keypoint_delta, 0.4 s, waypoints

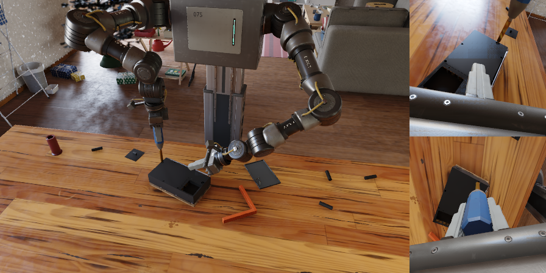R -189 687 882, 0 100 0, -15 0 99, 34. L -61 779 801, -85 50 16, 18 0 98, 0. Base. Camera 892, -1 62 78, 100 2 0

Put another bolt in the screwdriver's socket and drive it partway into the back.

R500504501493499533504499466 L499500500501500504500500495 B500500500
